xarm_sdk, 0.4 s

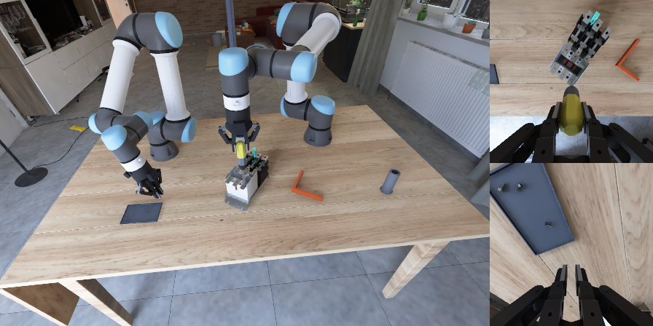R 442 -357 93, 1 21 -98, -92 40 8, 12. L 468 -13 299, -1 0 -100, 0 100 0, 30. Camera 1102 -23 760, -76 2 -65, 8 100 -6
right.set_servo_cartesian([441.8, -357.4, 92.6, 175.6, 11.1, -114.2])
right.set_gripper_position(123)
left.set_servo_cartesian([468.2, -13.2, 298.9, 180.0, -0.6, 179.9])
left.set_gripper_position(298)

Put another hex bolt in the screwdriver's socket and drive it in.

right.set_servo_cartesian([445.7, -388.7, 80.8, 181.4, 4.7, -82.4])
right.set_gripper_position(128)
left.set_servo_cartesian([468.0, -13.1, 294.5, 180.1, -0.6, 179.8])
left.set_gripper_position(0)
